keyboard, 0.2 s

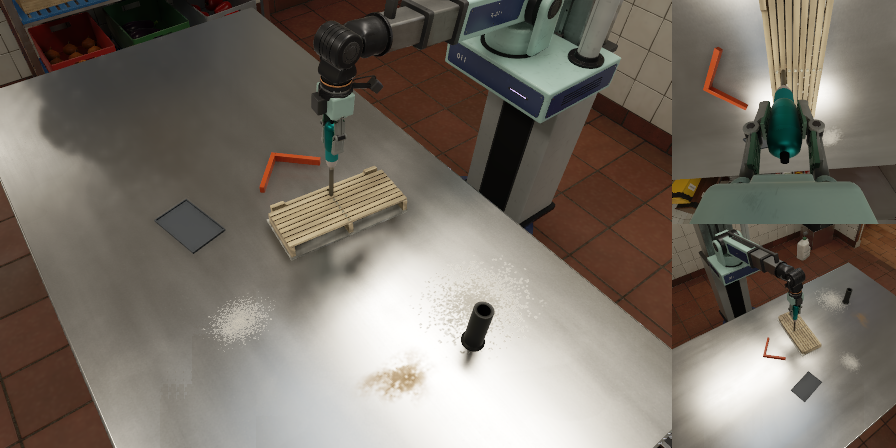R -8 777 924, -5 100 -3, 48 0 -88, 34. Base. Camera 987, 0 75 66, 100 0 0

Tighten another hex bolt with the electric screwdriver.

> a1 f1 x10
